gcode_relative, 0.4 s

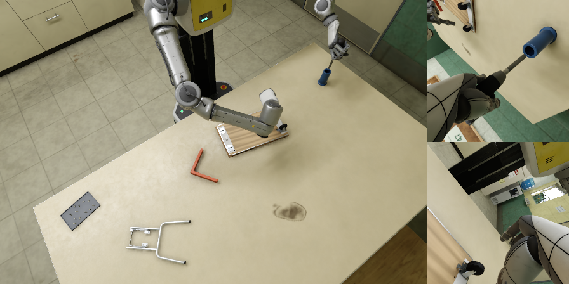R 559 24 869, 0 52 -85, -95 27 17, 73, tips 9 -10 133, 16 112 134, 7 47 80, -11 44 72. L 597 448 994, 84 49 -24, -36 83 42, 0, tips 24 -80 122, 25 -87 107, 5 -62 92, -13 -53 86. Base. Camera 1044 -585 1894, -41 23 -88, 57 82 -5

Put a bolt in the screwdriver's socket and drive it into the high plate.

T1 G91 G1 X0.0 Y0.0 Z0.0 A0.0 B0.0 C0.0 S73.3
T2 G91 G1 X0.4 Y0.3 Z9.9
T2 M100 (index) 0.1 0.8 -2.3
